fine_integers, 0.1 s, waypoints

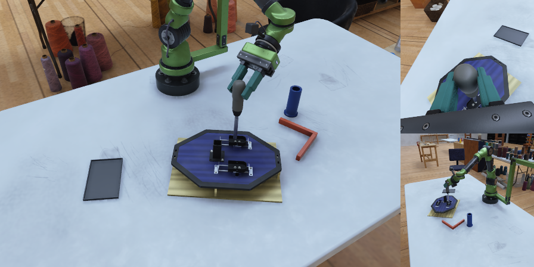R 433 -28 245, 27 -77 -58, -94 -33 -1, 34. Camera 1015 -469 768, -64 36 -68, 49 87 -1
43312,-2771,24542,19570,-13905,10194,3398

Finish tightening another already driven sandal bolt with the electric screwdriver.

43311,-2713,24622,19553,-13826,10133,0
